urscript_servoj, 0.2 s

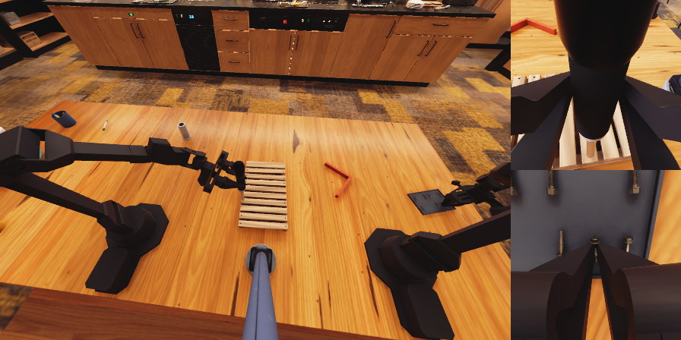R joints -49 11 119 0 50 113, 288 -730 15, 0 0 -100, 31 -95 0, 2. L joints 48 -6 134 96 46 58, 208 85 177, -14 -92 -36, -99 15 1, 29. Camera -87 8 659, 58 6 -81, 11 -99 0
servoj([-0.8523, 0.1909, 2.0765, 0.0006, 0.8730, 1.9685]) # right
rq_move(248) # right
servoj([0.8413, -0.1112, 2.3360, 1.6791, 0.8090, 1.0131]) # left
rq_move(143) # left

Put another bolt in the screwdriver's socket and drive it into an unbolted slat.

servoj([-0.8526, 0.1725, 2.0678, 0.0011, 0.9048, 1.9665]) # right
rq_move(255) # right
rq_move(163) # left
